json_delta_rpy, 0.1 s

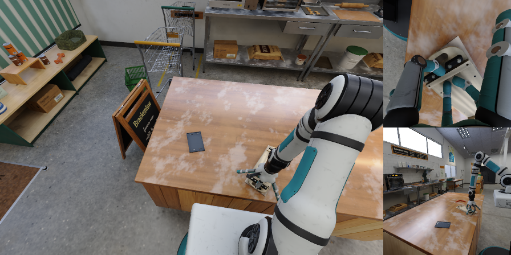R 402 -115 21, 0 0 -100, 85 -52 0, 22, tips 0 -19 133, 113 -37 129, 11 15 132, -11 15 133, -113 -37 129. Base. Camera 17 197 900, 61 9 -78, 15 -99 0

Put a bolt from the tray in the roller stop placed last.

{"arm": {"position": {"x": -0.3, "y": 0.2, "z": 6.6}, "rotation": {"roll": 0.0, "pitch": 0.0, "yaw": -1.5}, "grip": 0.18}}
